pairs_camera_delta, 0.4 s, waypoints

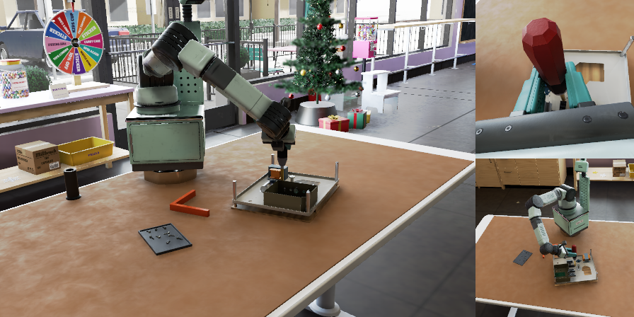R 138 -44 1476, 19 27 94, 98 5 -21, 31. Camera 572, -2 -95 -30

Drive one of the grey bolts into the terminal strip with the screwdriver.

position x=+0 y=+3 z=+1 rotation rx=+0.0 ry=+0.1 rz=-0.1 grip=-31
